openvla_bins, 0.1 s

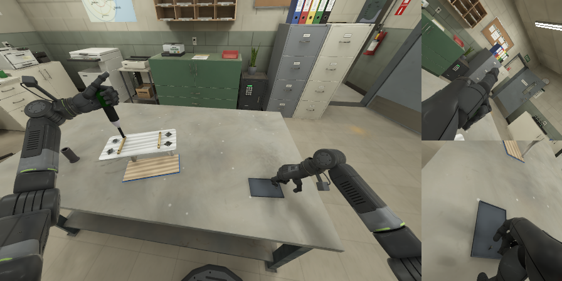R 327 210 621, 16 79 59, -89 -15 44, 40, tips 15 8 119, 15 82 116, 6 44 74, -10 41 66, -21 39 59. L -338 -167 508, 100 4 -7, -8 74 -67, 0, tips 65 -95 80, 22 -37 71, 5 -38 74, -11 -34 73, -28 -44 76. Base. Head 7 38. Camera 1375, -1 -76 -65

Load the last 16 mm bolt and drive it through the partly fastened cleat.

126 128 131 129 109 116 69 128 131 127 129 125 128 128 128 128 128 128 128 128 128 128 128 128 128 128 128 128 1 128 128 128 128 128 128 128 128 128 128 128 128 128 128 128 128 128 128 128 128
